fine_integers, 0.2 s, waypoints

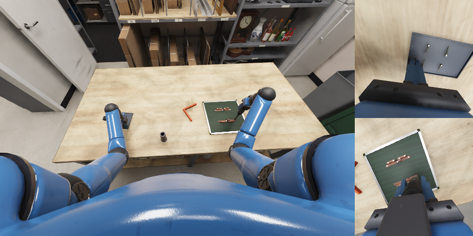R 549 -479 178, 33 -6 -94, -17 -99 1, 37. L 537 373 15, -1 0 -100, 99 -14 -1, 2. Base. Camera 97 -4 829, 52 -3 -86, -6 -100 0
54854,-47866,17770,30490,-2556,5320,3729,53686,37301,1515,-23700,-20564,123,174,0,0,0

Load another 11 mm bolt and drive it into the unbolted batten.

54903,-47813,17651,30537,-2579,5363,2719,53699,37295,1483,-23703,-20581,179,28,3,-8,1
